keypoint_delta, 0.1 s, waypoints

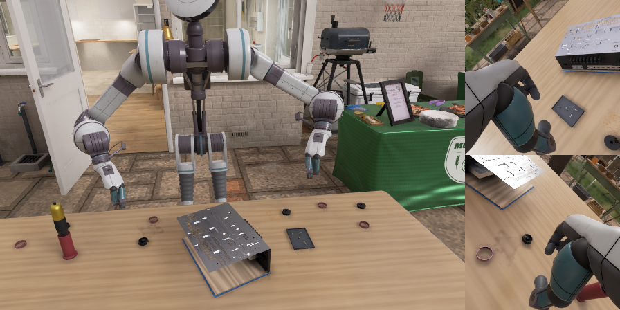R -448 663 996, 0 100 0, 54 0 -84, 28, tips 24 24 133, 25 92 135, 8 54 93. L 290 547 1009, 0 100 0, 30 0 95, 28, tips 24 -24 133, 25 -92 135, 9 -55 93. Base. Camera 782, 0 42 91, 100 1 0

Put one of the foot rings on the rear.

R533568554501499497496500505t500500500i500500500m500500500 L500499499501501505499501496t500501499i500500500m500500500 B500499501
